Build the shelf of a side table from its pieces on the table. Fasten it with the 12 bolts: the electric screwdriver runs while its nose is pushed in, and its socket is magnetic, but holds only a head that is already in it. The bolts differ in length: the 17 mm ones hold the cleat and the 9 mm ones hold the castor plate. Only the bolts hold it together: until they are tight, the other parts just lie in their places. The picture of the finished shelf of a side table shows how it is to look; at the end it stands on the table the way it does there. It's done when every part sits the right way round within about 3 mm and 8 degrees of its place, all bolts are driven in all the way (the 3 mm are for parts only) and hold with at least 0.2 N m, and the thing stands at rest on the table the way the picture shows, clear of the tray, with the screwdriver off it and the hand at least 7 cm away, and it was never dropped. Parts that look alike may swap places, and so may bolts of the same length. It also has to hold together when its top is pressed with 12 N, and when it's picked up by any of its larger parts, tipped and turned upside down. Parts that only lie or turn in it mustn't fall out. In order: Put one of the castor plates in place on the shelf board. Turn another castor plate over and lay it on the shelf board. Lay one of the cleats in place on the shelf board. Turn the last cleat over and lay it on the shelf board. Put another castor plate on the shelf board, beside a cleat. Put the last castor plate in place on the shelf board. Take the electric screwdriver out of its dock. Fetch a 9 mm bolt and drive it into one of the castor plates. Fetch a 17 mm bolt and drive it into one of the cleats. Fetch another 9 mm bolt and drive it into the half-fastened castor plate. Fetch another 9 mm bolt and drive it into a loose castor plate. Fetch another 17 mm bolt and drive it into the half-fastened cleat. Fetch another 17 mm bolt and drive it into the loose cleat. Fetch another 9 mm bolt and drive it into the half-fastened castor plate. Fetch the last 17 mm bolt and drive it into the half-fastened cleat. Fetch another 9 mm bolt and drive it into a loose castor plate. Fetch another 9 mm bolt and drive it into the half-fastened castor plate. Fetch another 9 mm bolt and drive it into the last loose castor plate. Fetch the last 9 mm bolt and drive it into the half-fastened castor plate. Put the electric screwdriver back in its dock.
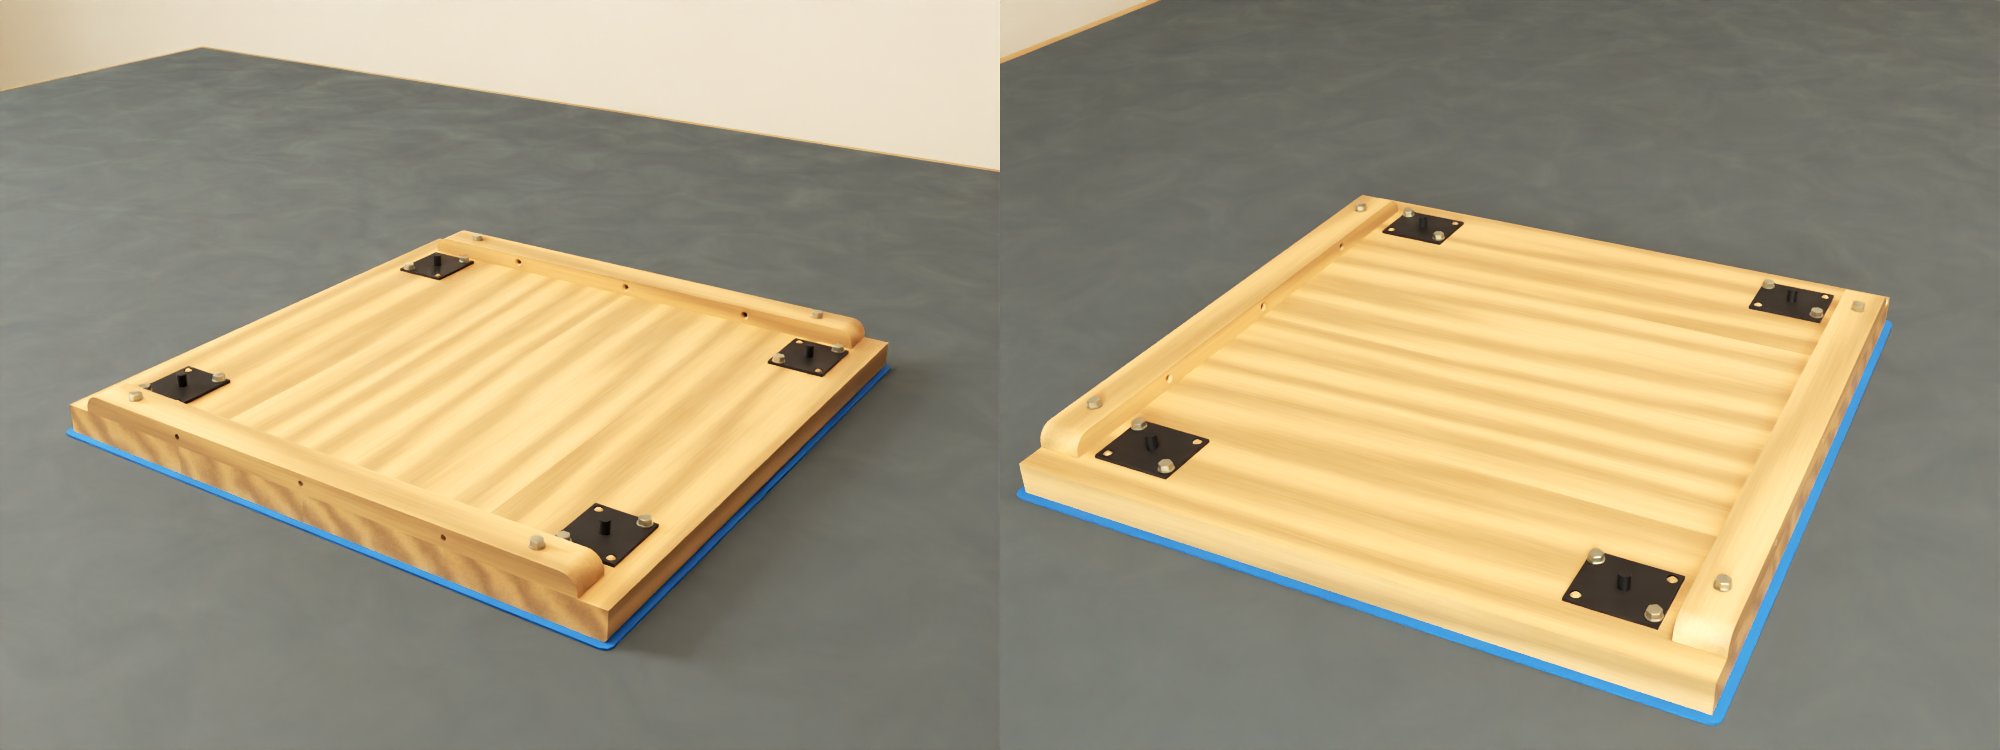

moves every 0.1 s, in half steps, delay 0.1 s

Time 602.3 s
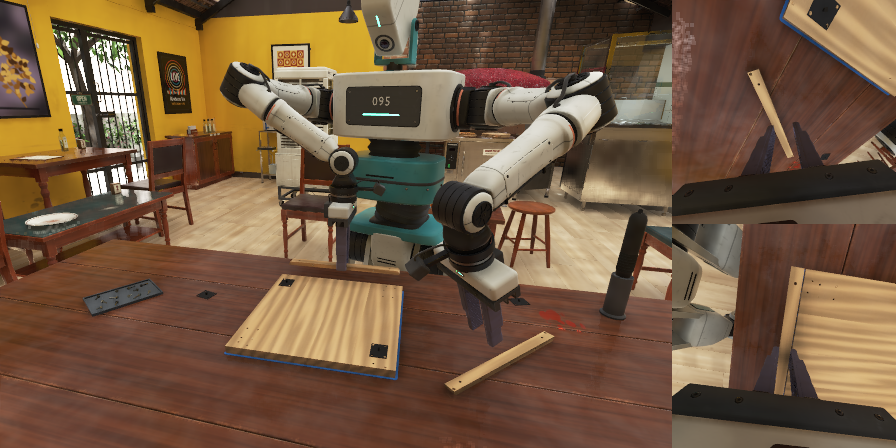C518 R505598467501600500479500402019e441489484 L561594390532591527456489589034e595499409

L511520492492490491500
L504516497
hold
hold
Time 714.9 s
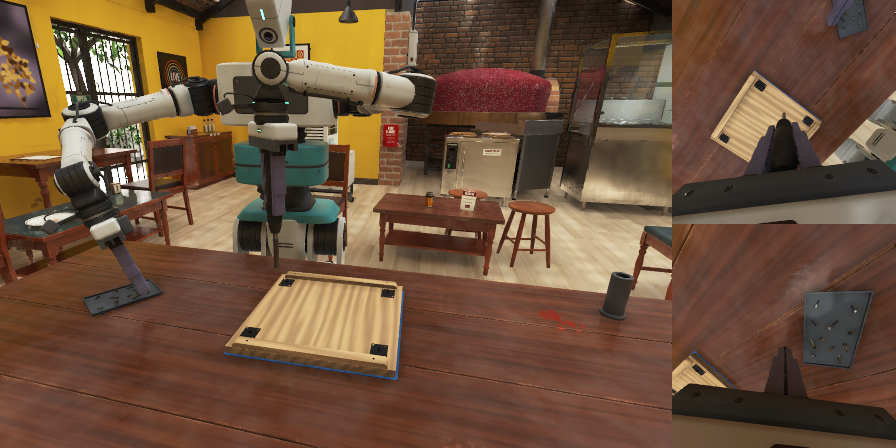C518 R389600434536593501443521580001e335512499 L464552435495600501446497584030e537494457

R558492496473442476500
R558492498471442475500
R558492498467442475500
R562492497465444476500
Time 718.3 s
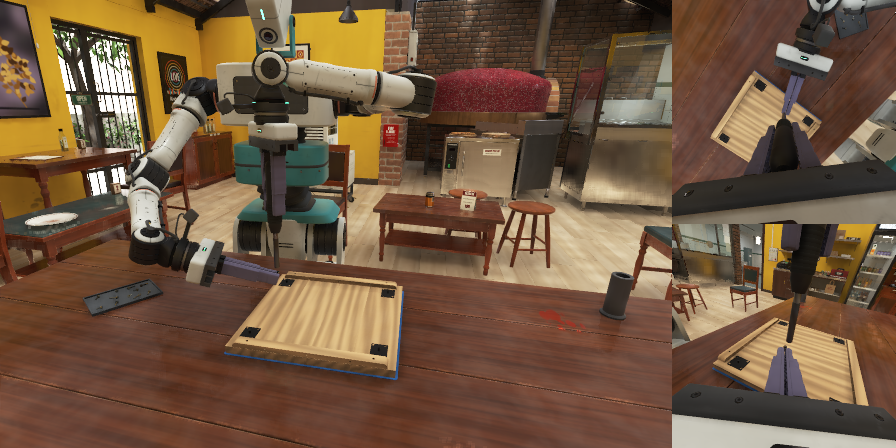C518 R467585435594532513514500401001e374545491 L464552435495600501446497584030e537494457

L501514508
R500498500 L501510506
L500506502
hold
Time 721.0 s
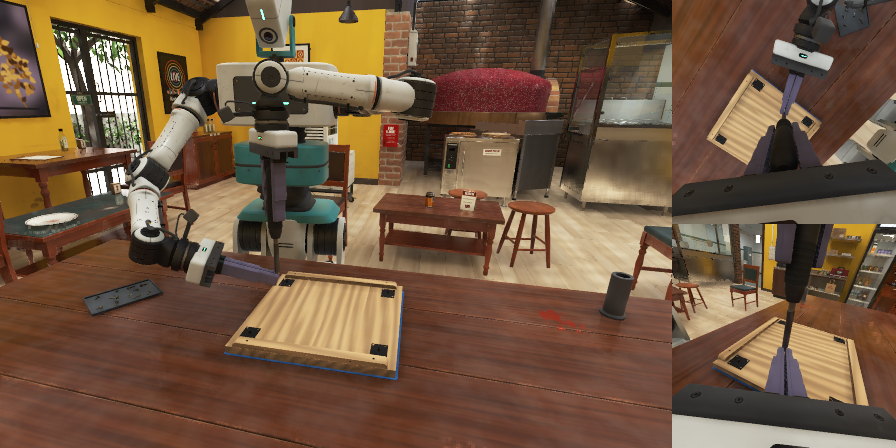C518 R467586435594533513514500401001e374545491 L464556436496600501446497584030e537496457

L498498498
L502498498
L506500499
L509502503500500500500
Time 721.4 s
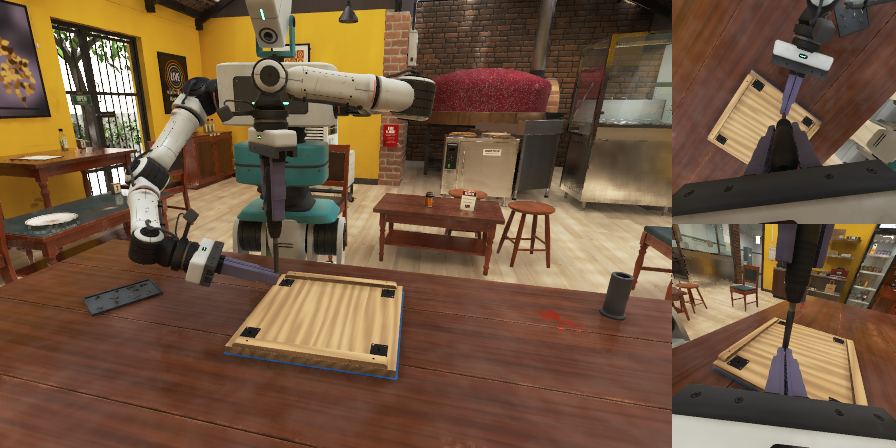C518 R467585435594532513514500401001e374545491 L464555436495600501446496584030e537496457

L505502507
L499502508
R498498498500500498500 L495500507
L492500501
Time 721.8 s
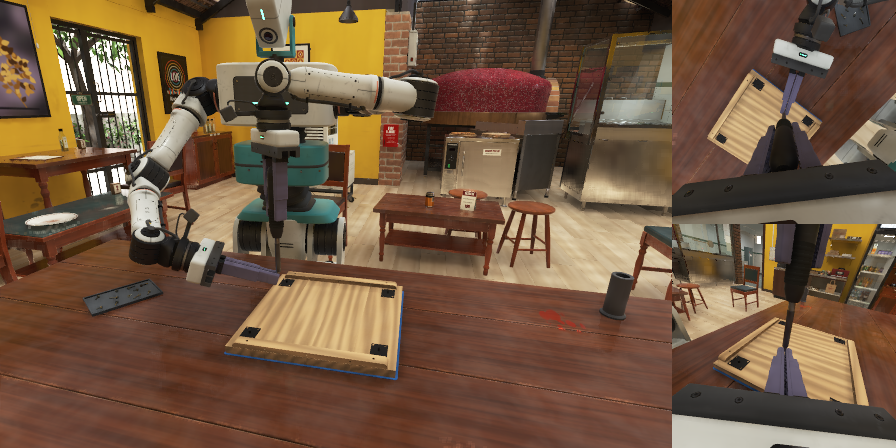C518 R467586435594532514515500401001e374545491 L464556437495600500446497584030e538496457

R500498498 L491500497
L495498495
L499498494
L503500495
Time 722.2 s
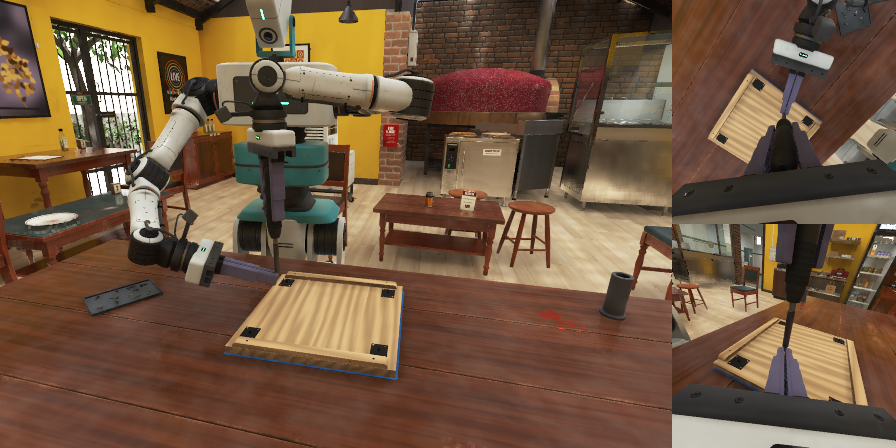C518 R466585435594532514514500401001e374545491 L463556436497600502446497584030e536496456

L506500499
L507500503
L505500505
L499500506
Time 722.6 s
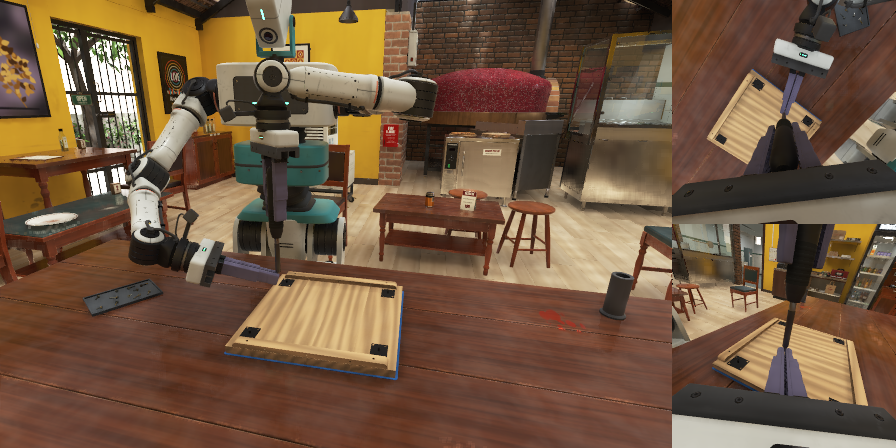C518 R467585435594532514515500401001e374545491 L464556436495600501446496584030e538496457

L497500505
L494500501
L494500499
L496498499
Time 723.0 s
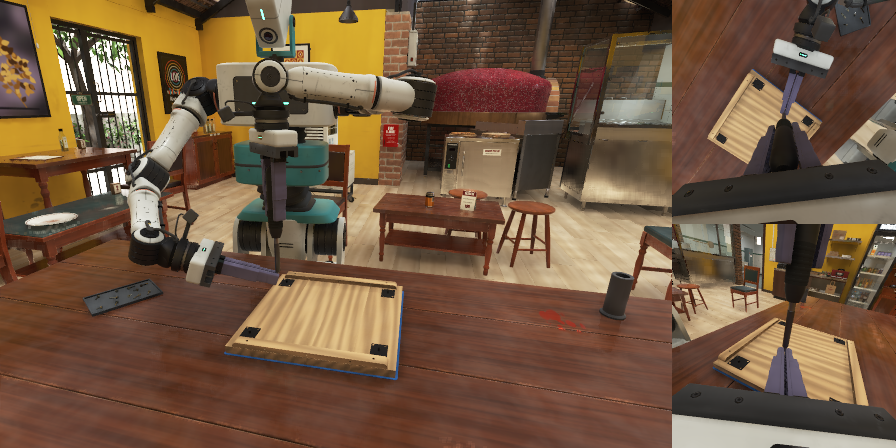C518 R466585435594532514515500401001e374545491 L464556437496600501446497584030e537496457

L500498498
L502498498
L504500497
L502500502
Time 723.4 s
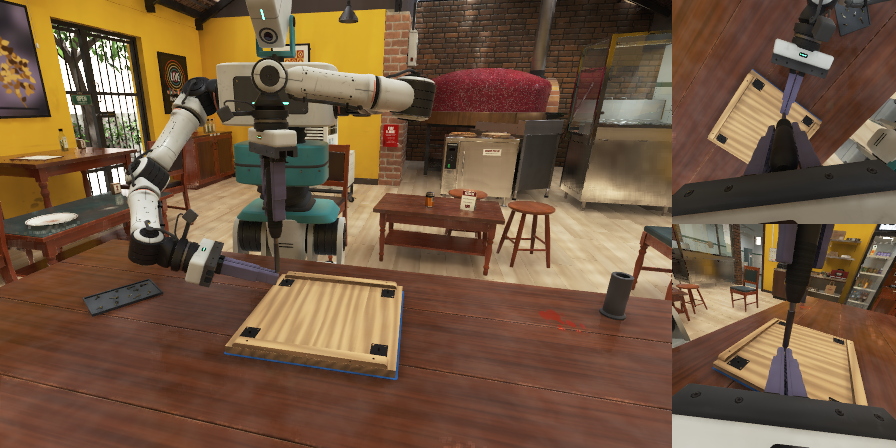C518 R466585435594532514514500401001e374545491 L464555436496600502446497584030e537496457

hold
hold
L498502500
hold
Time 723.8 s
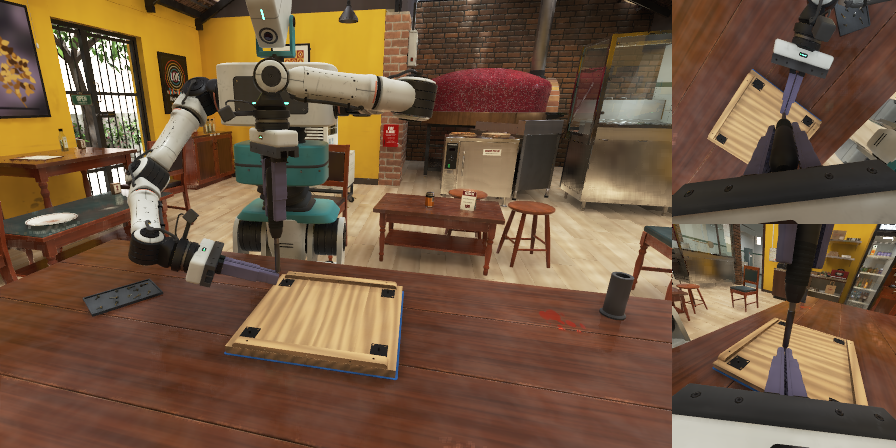C518 R467585435594532514515500401001e374545491 L464556436496600501446497584030e537496457

hold
hold
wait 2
L500500500500496500500
L500500502500470500500
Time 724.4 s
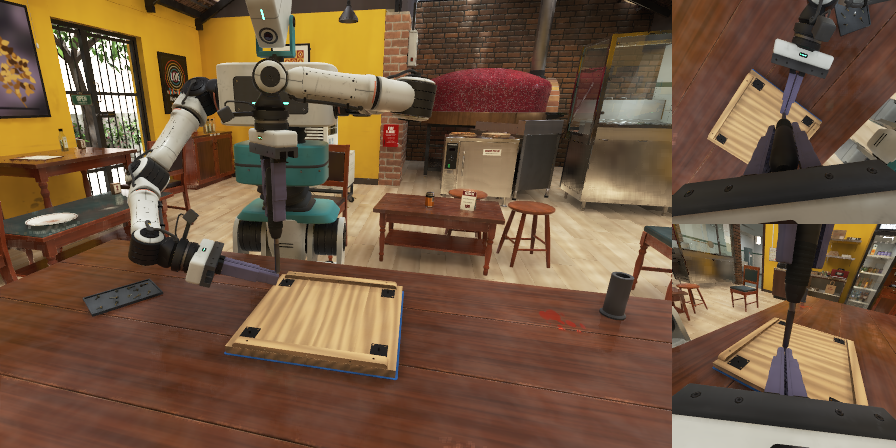C518 R466586435594532514515500401001e374545491 L464556436496600501445497584030e537496457

L500500502500440500500
L502498502500426502500
L502498502500424502500
L498500502502424500500
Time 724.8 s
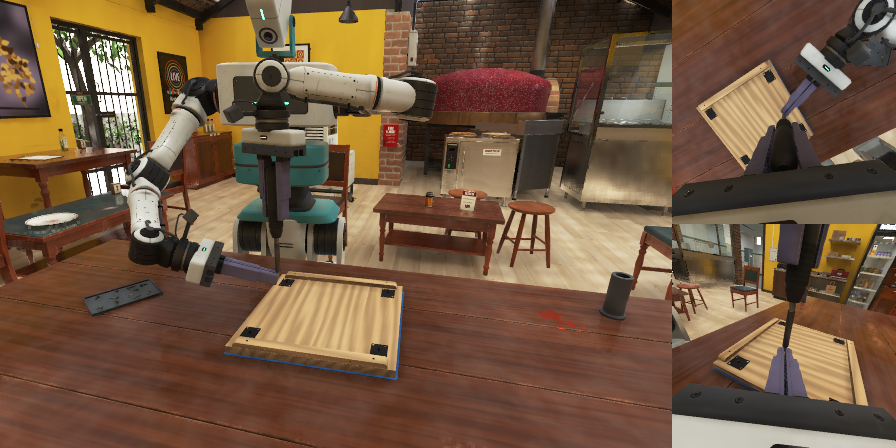C518 R467585435594532514515500401001e374545491 L463555435495600499414496551030e538496457

L496500503502424500500
L498498502502424500500e498494500
Re495498497 L500498502500428500500
L500500502502466500500e500498500
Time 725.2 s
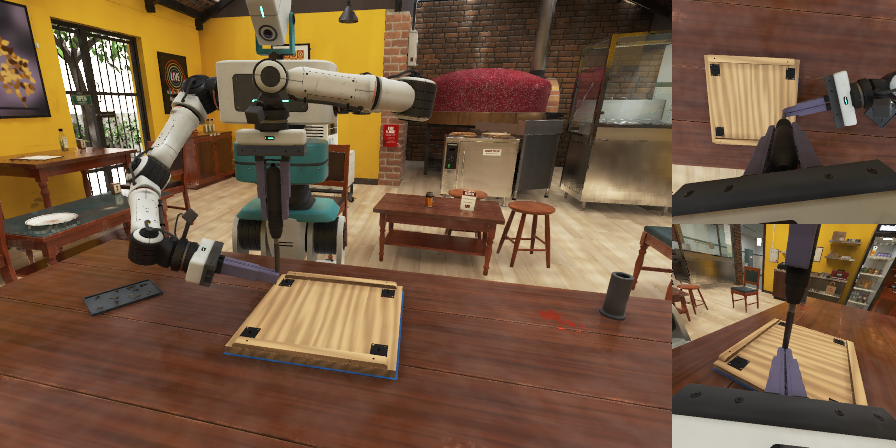C518 R467585435594531514515499401001e375544491 L463555434496600496400496495030e537496457

Re490508500 L498502500502512500500
L498496500502534500500e500494500
Re498506500 L500500502502536500500
L500498502502536502500
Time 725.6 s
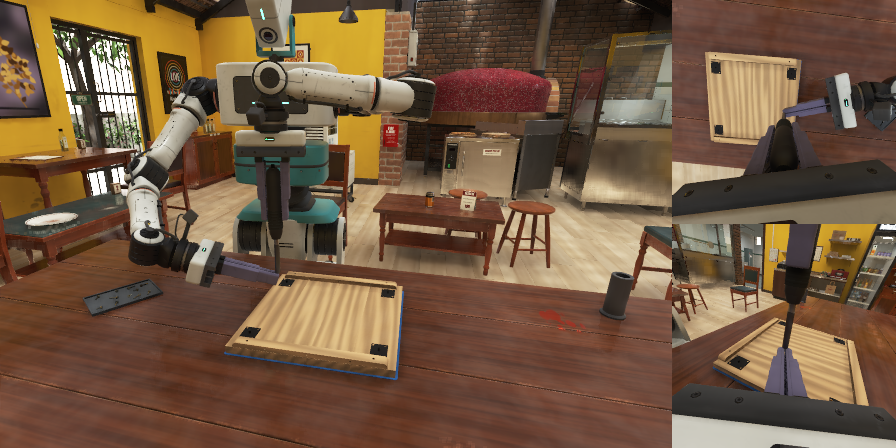C518 R466585435594531514514500401001e374545490 L463556434496600497400497502030e537496457

L500500502502536502500
L498498500500536500500
L500498502500534500500
L500500502
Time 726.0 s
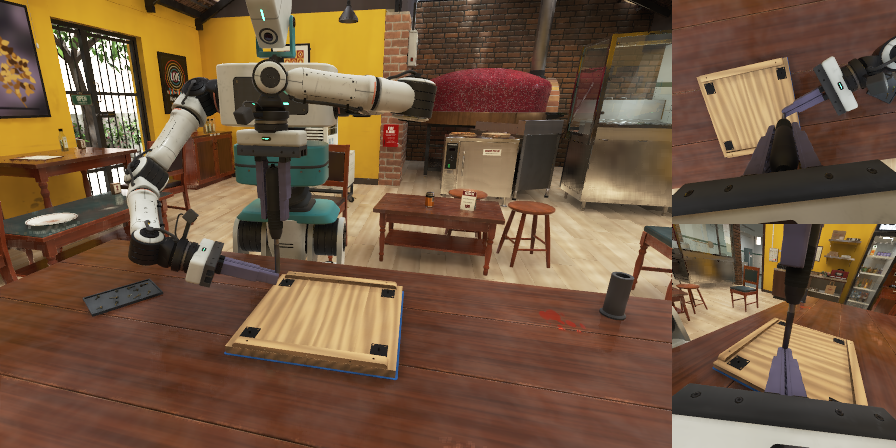C518 R466585435594532514515500401001e373545491 L463556435496600498405497530030e537496457

L500500502502498502500
L498500502502490500500
L498500502502490500500
L500500500502492500500
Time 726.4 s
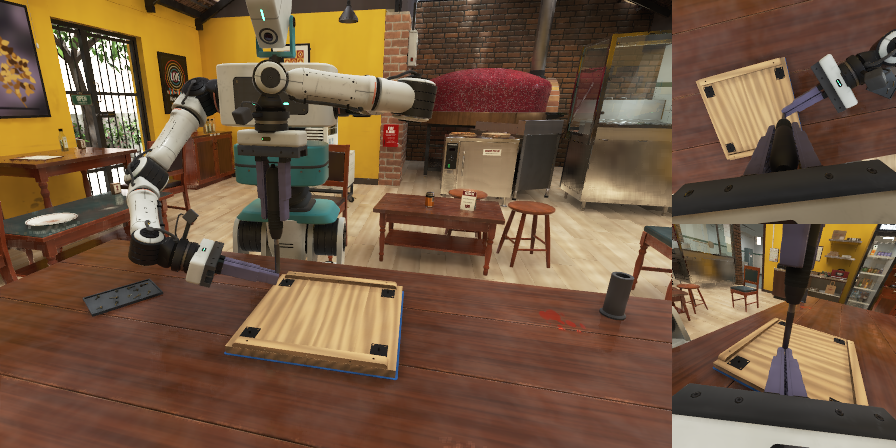C518 R466585435594532514515500401001e373545491 L463556435496600498405497530030e537496457

hold
hold
L500500502
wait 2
R500500500500500500514
R500500500500500500507
hold
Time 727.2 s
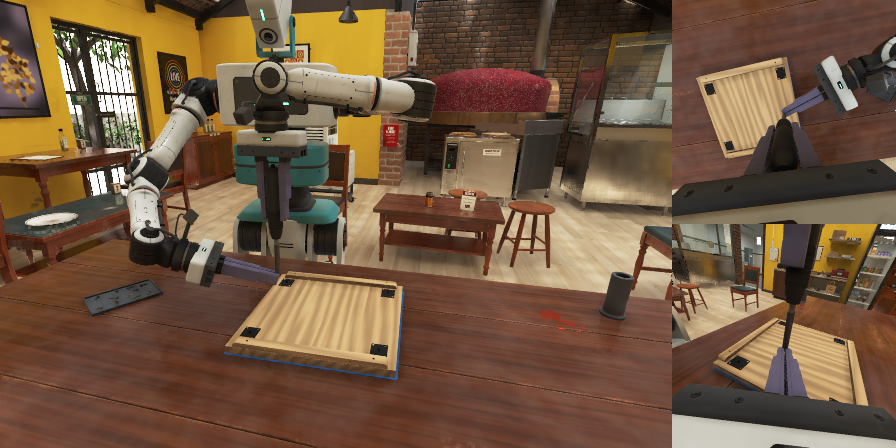C518 R467585435594532514515500401001e373545490 L463556435496600498404497527030e537496457

hold
hold
hold
R498498498 L500496502
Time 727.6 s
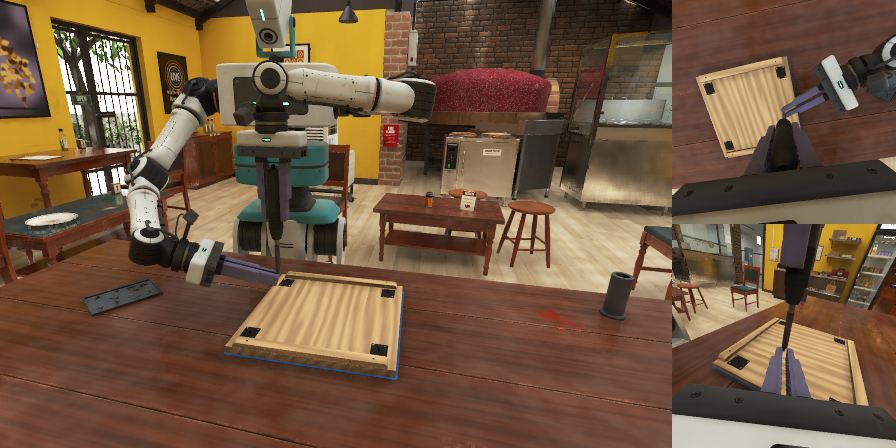C518 R467586435594532514515500401007e373545490 L463556435496600498404497527030e537496457

R493498497 L504494501500502502500
R483500497500500502500 L515490503500504502500
R465502500499500506500 L532490508500508500500
R448504503498500513500 L549492514500512500500
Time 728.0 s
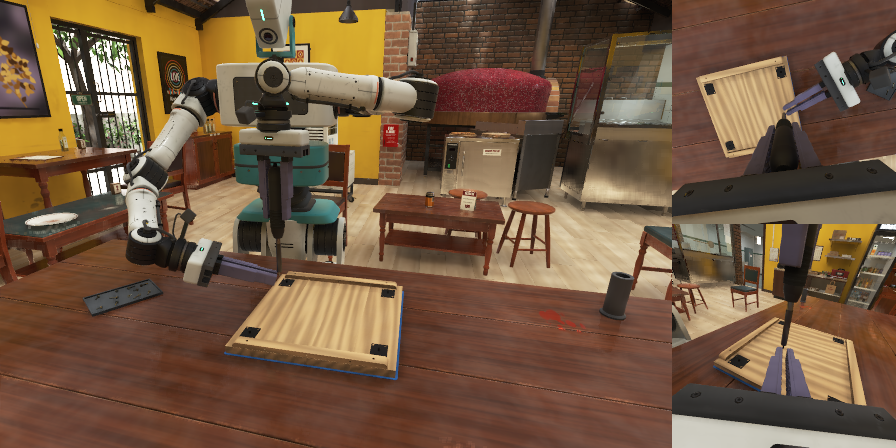C518 R465585434594532514515500401007e373544490 L464556436495600499404496529030e539496457

R430508506500502522500 L568498518500518500500
R416510509499502531500 L583502520502524500500
R402510511499500537500 L593506520502528498500e581498546
R393508513497500539500e429450515 L599510519502530498500
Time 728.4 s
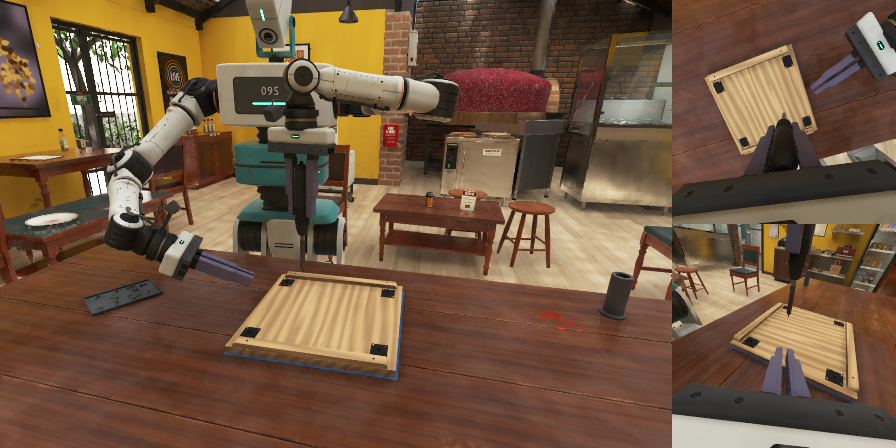C518 R450587436587547512513501401007e360540493 L479555439495600499409496542030e553497463

R393506513497500541500 L599516519500528500500e580502561
R395510515498502543500 L595518519502528500500
R395506513496502543500 L590512516500528500500
R391510514498502543500 L589514519500528498500
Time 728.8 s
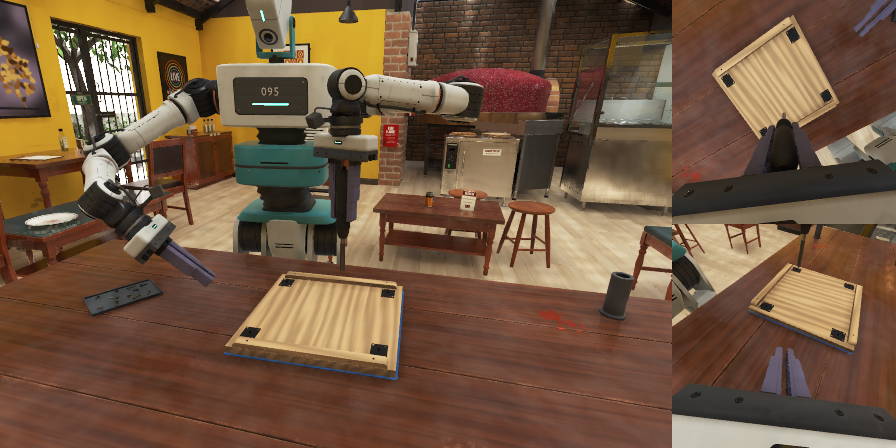C518 R428590438568573509511502401007e345529497 L501559444495600500421496561030e571497477

R390508512497502541500 L589514521500530498500
R390506512497502541500 L587516521502528500500
R392504511498502543500 L577520519502524500500
R392504511496502543500 L562524515500520498500
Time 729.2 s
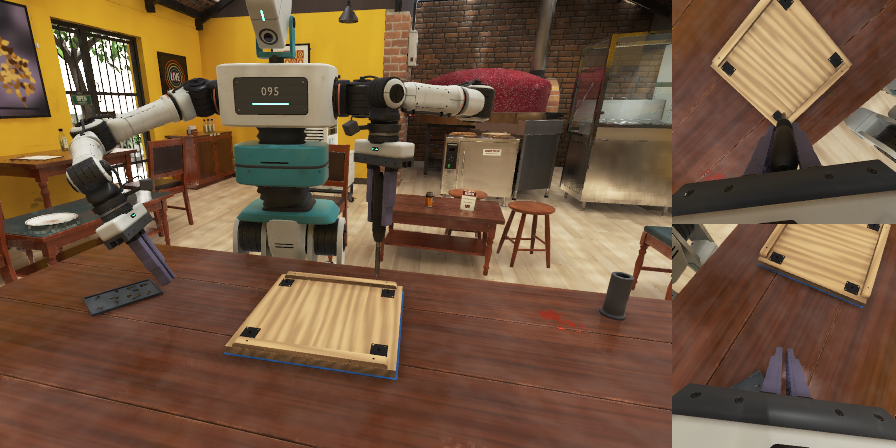C518 R404593441542591506508503400007e337520501 L521562449495600501436496577030e583498493

R390506512496502543500 L543524511500514498500
R394508511497502541500 L522520508500508500500
R408512508496502535500 L511516504
R424518508497502529500 L502512502
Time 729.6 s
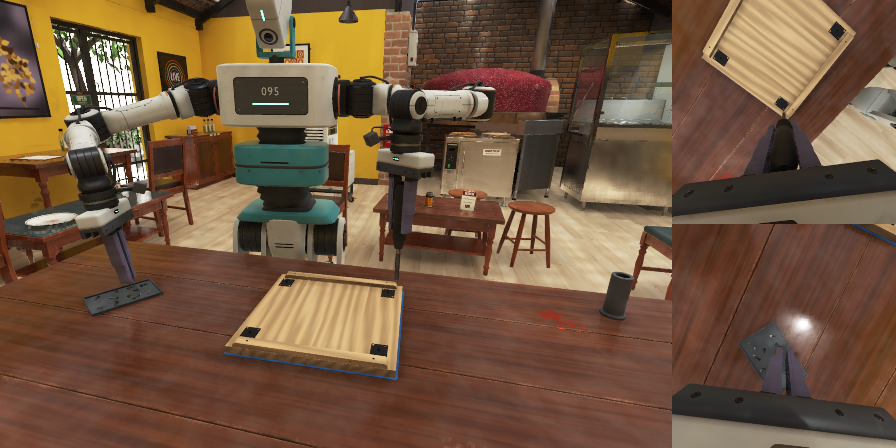C518 R380595443510599502506501400007e332514505 L532568452496600501445497584030e587498503

R446522506498502521500
R468524504498500511500 L500500500
R486522502499500504500
R496516501500500502500
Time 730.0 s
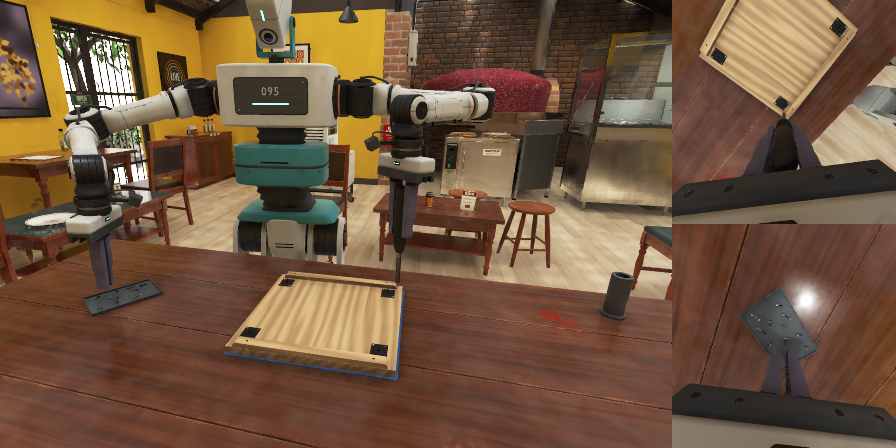C518 R367600445495600500505500400007e331514507 L532570452496600501446497584030e588498503

hold
hold
hold
hold
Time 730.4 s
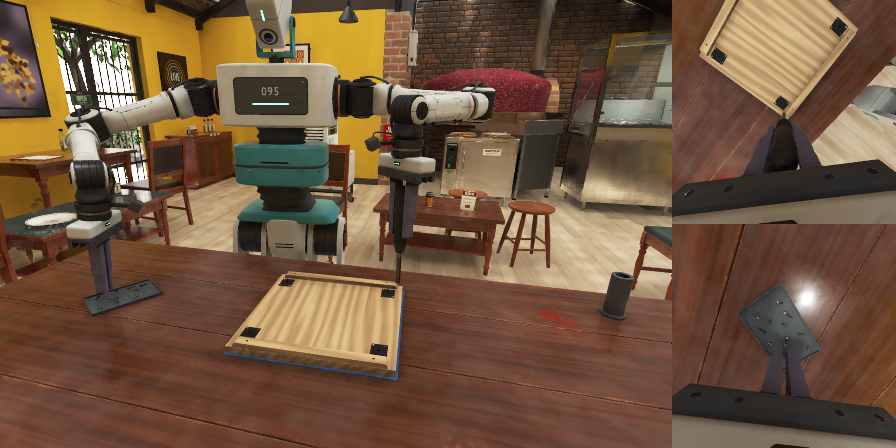C518 R367602445494600500505500400007e331515506 L532570452496600501446497584030e588498503

hold
hold
hold
hold
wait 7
